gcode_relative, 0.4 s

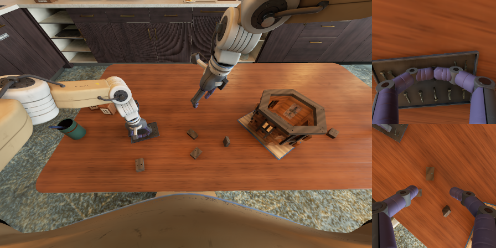R 426 -57 261, 19 19 -96, 71 -70 0, 48, tips 0 -32 146, 0 32 146. L 417 232 1, -1 2 -100, -27 96 2, 0, tips 0 7 129, 0 -6 130. Base. Head 0 55. Camera 95 1 585, 57 0 -82, 0 -100 0

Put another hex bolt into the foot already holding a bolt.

T1 G91 G1 X0.0 Y0.1 Z0.0 A0.0 B0.0 C0.0 S48.2
T2 G91 G1 X-0.3 Y0.1 Z2.8
